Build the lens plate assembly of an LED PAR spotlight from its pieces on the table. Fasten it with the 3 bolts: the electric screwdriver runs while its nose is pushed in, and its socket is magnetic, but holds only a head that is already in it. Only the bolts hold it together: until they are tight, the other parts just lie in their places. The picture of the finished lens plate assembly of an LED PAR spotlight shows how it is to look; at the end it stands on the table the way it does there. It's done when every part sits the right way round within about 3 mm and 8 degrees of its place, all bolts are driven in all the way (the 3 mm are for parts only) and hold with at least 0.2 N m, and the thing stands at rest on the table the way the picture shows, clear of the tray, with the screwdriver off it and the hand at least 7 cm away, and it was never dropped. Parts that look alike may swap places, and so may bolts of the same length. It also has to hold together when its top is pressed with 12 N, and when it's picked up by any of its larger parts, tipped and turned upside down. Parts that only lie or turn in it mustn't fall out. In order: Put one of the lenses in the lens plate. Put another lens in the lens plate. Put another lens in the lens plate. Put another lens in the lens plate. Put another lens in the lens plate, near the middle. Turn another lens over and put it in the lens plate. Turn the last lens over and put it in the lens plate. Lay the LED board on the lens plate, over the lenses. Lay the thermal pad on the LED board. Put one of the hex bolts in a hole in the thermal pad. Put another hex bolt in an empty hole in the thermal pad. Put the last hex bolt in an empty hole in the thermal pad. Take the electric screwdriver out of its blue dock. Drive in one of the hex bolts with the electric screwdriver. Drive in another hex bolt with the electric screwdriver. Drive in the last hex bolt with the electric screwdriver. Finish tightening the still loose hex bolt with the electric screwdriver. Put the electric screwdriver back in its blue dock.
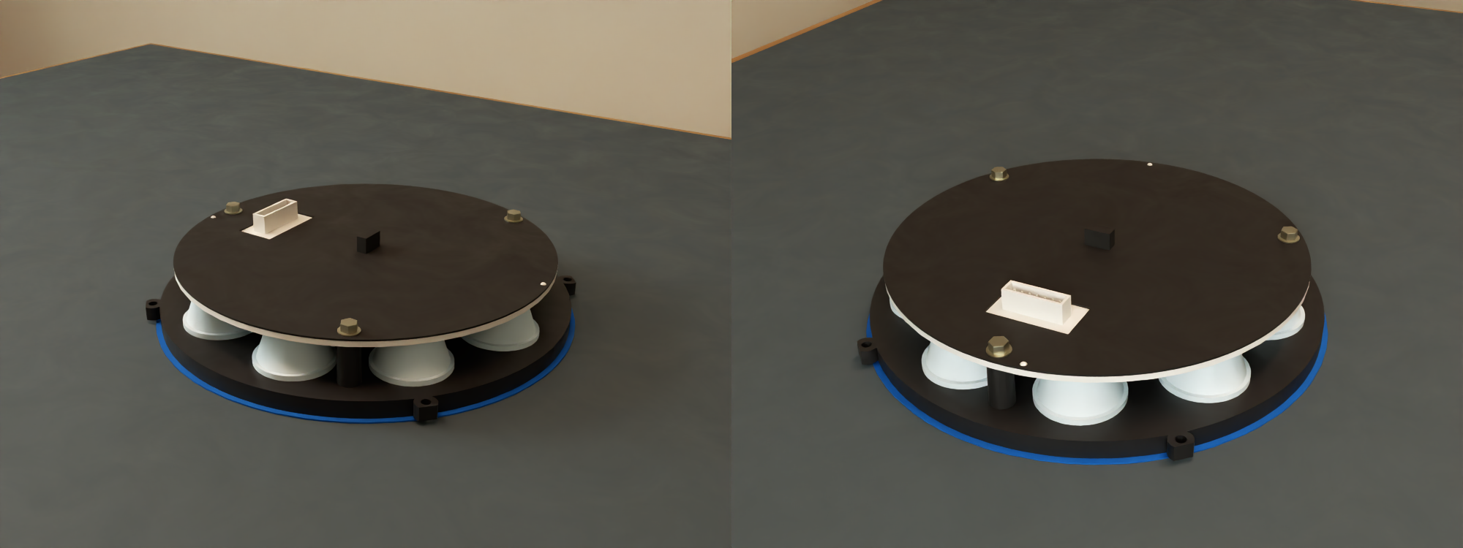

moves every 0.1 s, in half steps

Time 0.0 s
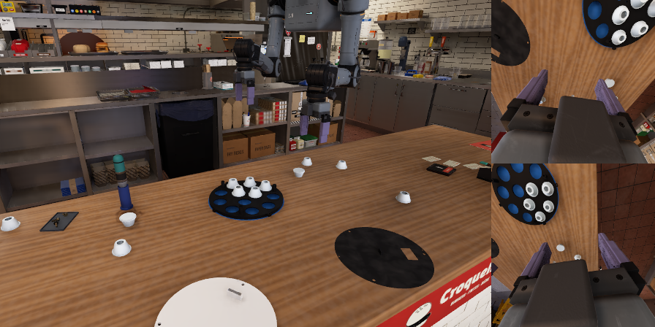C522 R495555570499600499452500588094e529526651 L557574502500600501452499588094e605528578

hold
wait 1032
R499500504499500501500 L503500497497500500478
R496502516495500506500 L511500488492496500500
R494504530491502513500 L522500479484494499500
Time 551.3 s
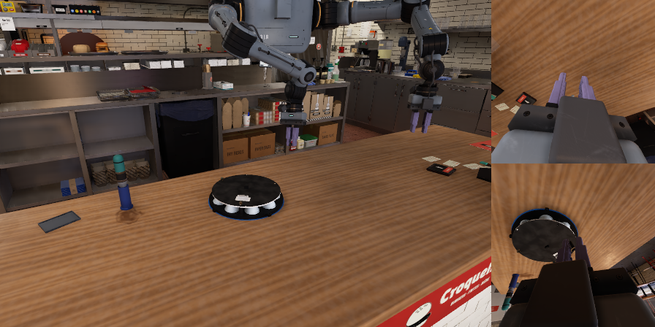C522 R543592531495596474586491449013e492493514 L656571512497600494403499524028e665463579

R488510495498536496500e515484498
R487514494500536497500e514484499
R486518495500536497500e513488501
R487518494500536497500e513490501
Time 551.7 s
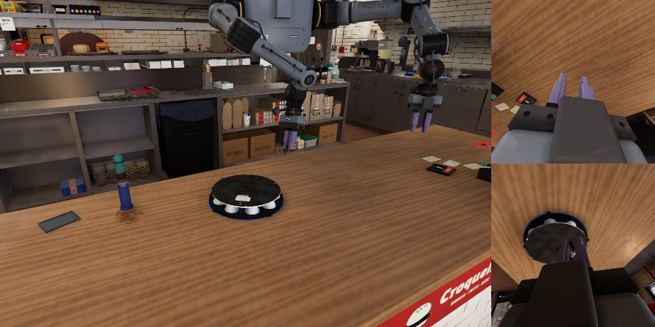C522 R540595530490596475568488428013e495490514 L656571512497600494403499524028e665463579

R487522494499536499500e511496502
R487524494499536499500
R488528495498536496500
R486532495498536496500
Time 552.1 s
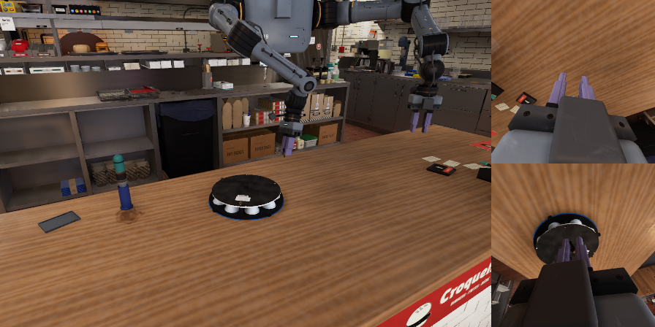C522 R538601528486596478546486412013e495492515 L656572512497600494403499524028e665463579

R486534495500536497500
R488534495500536497500e495524506
R488538495497534497500
R488542495497534497500
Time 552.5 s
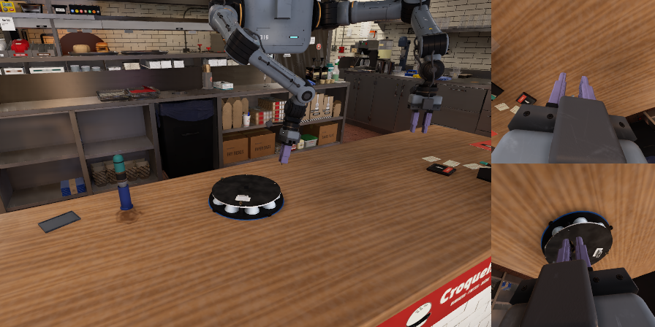C522 R535609527482597481520485403013e494498516 L656572512497600494403499524028e665463579

R487544496500536497500
R487542496498536496500
R490540496498534496500
R493538496500532497500
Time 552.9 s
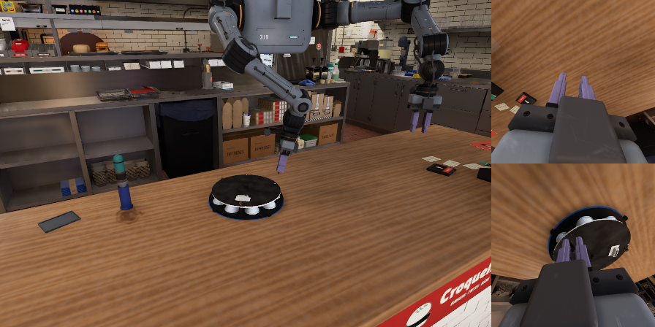C522 R533619526480597486493484401013e491506519 L656572512497600494403499524028e665463579

R494530497499524499500
R496522499499516499500
R499520499
R497520497500502500500
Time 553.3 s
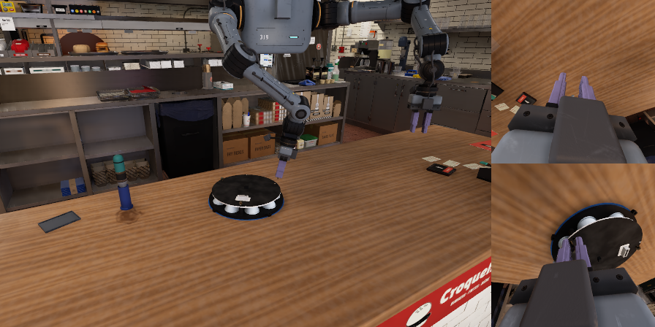C522 R532624525479597487483484403013e491510521 L656572512497600494403499524028e665463579

hold
hold
R500500500
hold
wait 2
